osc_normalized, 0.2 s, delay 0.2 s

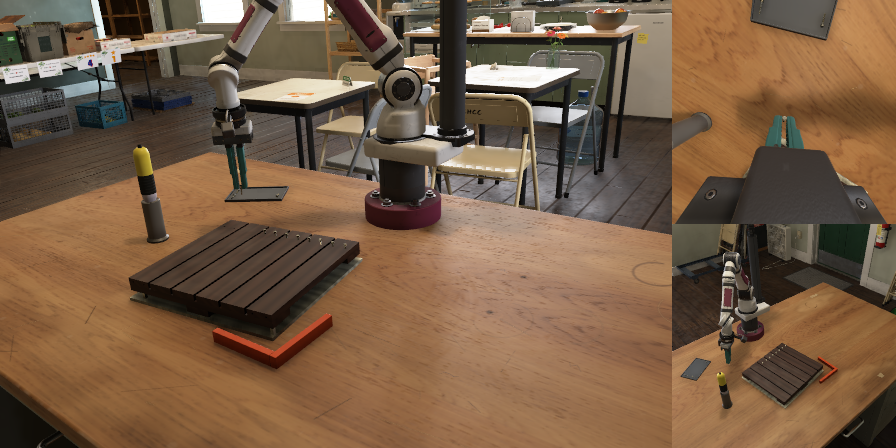R 221 -281 102, -8 -7 -99, -62 79 0, 6. Camera 1049 673 506, -71 -59 -38, -62 78 -7

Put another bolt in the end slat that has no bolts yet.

[0.152, 0.217, -0.021, -0.146, 0.172, 0.012, 1.00]
